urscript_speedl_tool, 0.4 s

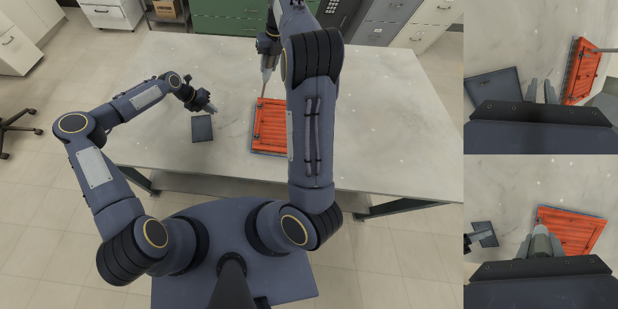R 141 454 608, 0 100 1, 99 0 14, 34. L -83 619 538, 63 77 9, 77 -63 -6, 14. Base. Camera 687, 0 89 45, 100 0 0

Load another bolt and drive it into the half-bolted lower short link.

speedl(in_tool([0.000, 0.000, 0.000, 0.00, 0.00, 0.00]), a=5) # right
rq_move(253) # right
speedl(in_tool([0.003, -0.056, -0.028, 0.55, -0.25, 1.16]), a=5) # left
rq_move(235) # left
set_base([0.000, 0.000, 0.000])
